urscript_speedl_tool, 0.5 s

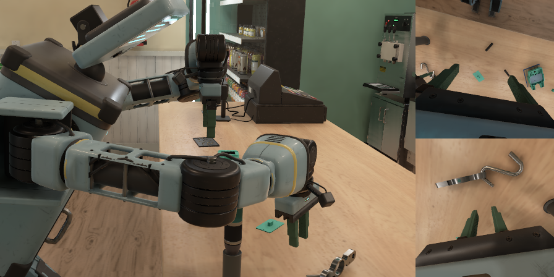R 218 487 975, 12 99 13, -67 17 -73, 30. L 9 289 1206, 0 100 0, -9 0 100, 110. Base. Camera 578, 1 26 97, 100 -2 0

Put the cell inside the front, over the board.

speedl(in_tool([0.075, -0.013, 0.010, 0.16, -0.07, 1.57]), a=5) # right
rq_move(185) # right
speedl(in_tool([0.000, 0.000, 0.000, 0.00, 0.00, 0.00]), a=5) # left
rq_move(0) # left
set_base([0.000, 0.000, 0.000])
